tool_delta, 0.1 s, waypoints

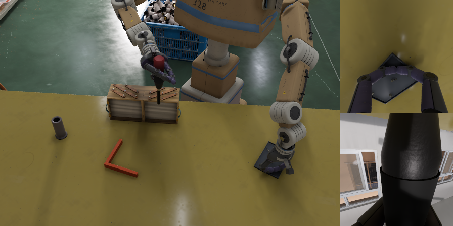R -14 661 819, 27 -3 -96, 96 -2 27, 0, tips 0 24 142, 0 31 157. L 392 1019 737, -2 100 9, -98 0 -18, 0, tips 0 8 130, 0 -6 131. Base. Camera 1781, 1 70 71, 100 -1 0

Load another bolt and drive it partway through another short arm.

R500500500500501500500t512533466i489438477 L500500498500500499501t500498499i500503499 B500500500
